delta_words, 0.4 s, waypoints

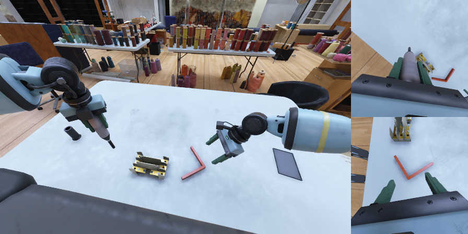R 160 470 253, -52 86 -4, -9 0 100, 80. L -294 345 292, 0 100 0, 91 0 42, 36. Base. Head 10 45. Camera 604, 0 71 71, 100 0 0

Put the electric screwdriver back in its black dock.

R right 128 up 14 near 8 tipaway 1 tipright 21 L left 113 up 2 away 44 ccw 8 close 36 B500500500
